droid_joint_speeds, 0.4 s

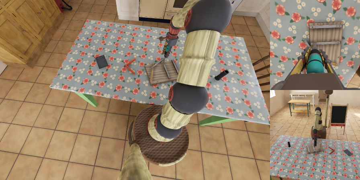R joints 28 18 25 85 -2 51 69, 563 -288 927, -1 -2 -100, -100 9 0, 34. Torso joints 155. Base. Camera 32 170 1623, 38 -13 -91, -31 -95 0

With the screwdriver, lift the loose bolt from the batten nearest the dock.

[0.01, -0.01, -0.01, -0.01, 0.00, 0.02, -0.01, 1.00, 0.000, 0.000, 0.000, 0.000]
